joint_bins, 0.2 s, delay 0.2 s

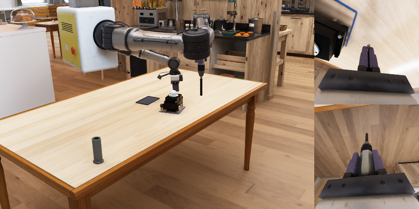R joints 86 68 -79 121 93 -97 120, 429 -330 396, 0 0 -100, 92 39 0, 30. L joints 64 21 -87 61 73 -69 4, 616 143 92, 3 -6 -100, 61 79 -3, 2. Torso joints 431. Base. Camera -553 -1524 733, 49 80 -34, 85 -53 -3

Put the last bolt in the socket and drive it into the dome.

128 128 128 128 128 128 128 0 129 129 129 130 128 126 128 0 128 128 128 128
